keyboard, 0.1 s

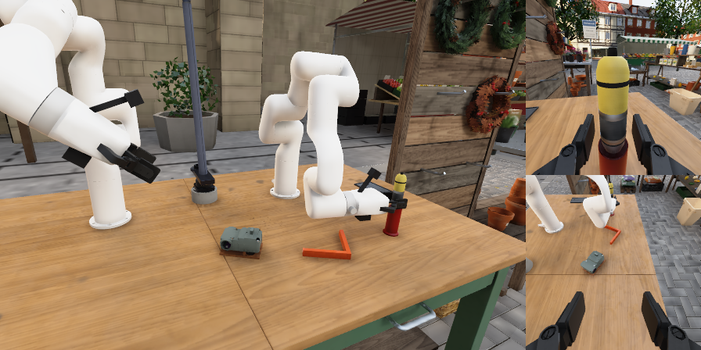R -216 170 522, 71 62 32, 41 0 -91, 73. L 419 362 827, 98 -1 20, 20 -1 -98, 50. Camera 480, 1 33 94, 100 -3 0

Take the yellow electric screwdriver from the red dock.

L> d1
